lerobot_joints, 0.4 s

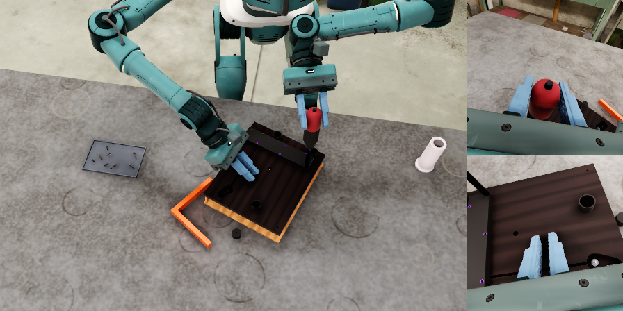R joints 86 50 -98 94 -81 35 -18, 569 -135 826, 40 59 -70, 83 -56 1, 11. L joints 104 15 -96 104 -145 86 89, 567 -5 1015, 92 0 -39, -3 -100 -8, 34. Torso joints 272. Base. Camera 1154 -239 1830, -54 6 -84, 10 100 0
{"right_j1.pos": 86.1, "right_j2.pos": 49.5, "right_j3.pos": -98.3, "right_j4.pos": 94.2, "right_j5.pos": -80.8, "right_j6.pos": 34.7, "right_j7.pos": -18.1, "right_grip.pos": 10, "left_j1.pos": 104.1, "left_j2.pos": 15.2, "left_j3.pos": -95.9, "left_j4.pos": 104.4, "left_j5.pos": -145.2, "left_j6.pos": 85.6, "left_j7.pos": 89.2, "left_grip.pos": 31, "t1.pos": 272.2, "forward.pos": 0.0, "left.pos": 0.0, "turn_left.pos": 0.0}

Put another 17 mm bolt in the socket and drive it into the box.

{"right_j1.pos": 84.9, "right_j2.pos": 48.2, "right_j3.pos": -99.9, "right_j4.pos": 92.5, "right_j5.pos": -82.0, "right_j6.pos": 34.9, "right_j7.pos": -17.6, "right_grip.pos": 10, "left_j1.pos": 104.3, "left_j2.pos": 14.5, "left_j3.pos": -95.8, "left_j4.pos": 104.7, "left_j5.pos": -144.4, "left_j6.pos": 86.2, "left_j7.pos": 88.7, "left_grip.pos": 9, "t1.pos": 270.9, "forward.pos": 0.0, "left.pos": 0.0, "turn_left.pos": 0.0}
